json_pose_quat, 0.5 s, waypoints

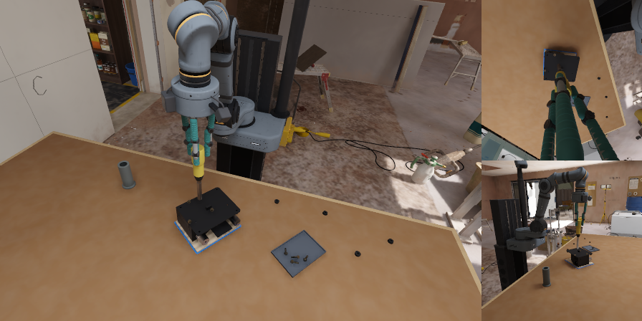R 514 10 294, -4 -2 -100, -97 -23 4, 34. Base. Camera 999 224 704, -76 -16 -63, -26 96 8
{"arm": {"position": [0.514, 0.010, 0.294], "rotation": [0.018, 0.786, -0.618, -0.010], "gripper": 0.034}, "base": [0.000, 0.000, 0.000]}

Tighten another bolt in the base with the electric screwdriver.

{"arm": {"position": [0.528, 0.053, 0.292], "rotation": [0.030, 0.749, -0.661, -0.019], "gripper": 0.000}}
